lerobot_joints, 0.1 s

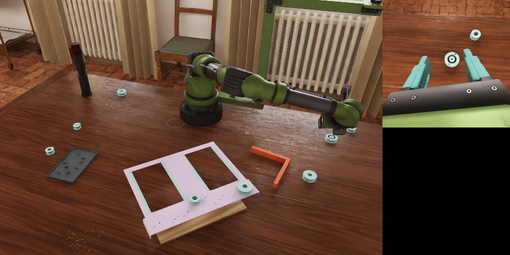R joints -33 73 71 76 -45 89 50, 31 474 846, -74 -6 -67, -19 98 12, 65. Camera 1028 359 1478, -76 -30 -58, -35 93 -1
{"j1.pos": -33.0, "j2.pos": 73.5, "j3.pos": 70.7, "j4.pos": 75.6, "j5.pos": -45.3, "j6.pos": 89.0, "j7.pos": 50.2, "grip.pos": 69}

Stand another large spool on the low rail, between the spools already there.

{"j1.pos": -40.8, "j2.pos": 80.7, "j3.pos": 69.2, "j4.pos": 64.7, "j5.pos": -47.2, "j6.pos": 99.0, "j7.pos": 44.6, "grip.pos": 69}
